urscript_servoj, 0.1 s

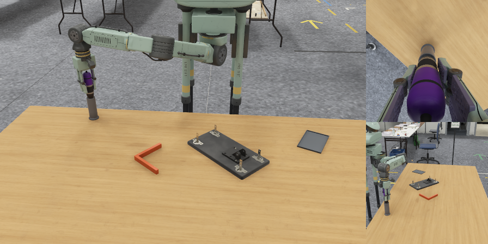R joints 30 108 91 74 -109 -94 31, 447 -553 161, -2 1 -100, 71 -70 -2, 36. Torso joints 601. Base. Camera 1823 19 788, -86 -9 -50, -10 100 -1
servoj([0.5168, 1.8926, 1.5941, 1.2926, -1.9047, -1.6432, 0.5337])
rq_move(179)
set_torso([0.601])
set_base([0.000, 0.000, 0.0000])

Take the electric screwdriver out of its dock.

servoj([0.5173, 1.8925, 1.5943, 1.2922, -1.9057, -1.6438, 0.5340])
rq_move(213)
